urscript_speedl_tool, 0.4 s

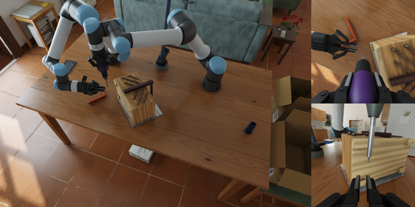R -361 1046 913, 99 11 -2, -2 -7 -100, 11. L -308 841 900, 0 100 0, 98 0 18, 35. Camera 1169, 0 80 60, 100 0 0

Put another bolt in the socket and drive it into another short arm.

speedl(in_tool([-0.006, -0.065, -0.083, 0.45, -0.03, -0.49]), a=5) # right
rq_move(222) # right
speedl(in_tool([-0.012, 0.070, -0.140, 0.00, 0.00, 0.00]), a=5) # left
rq_move(178) # left
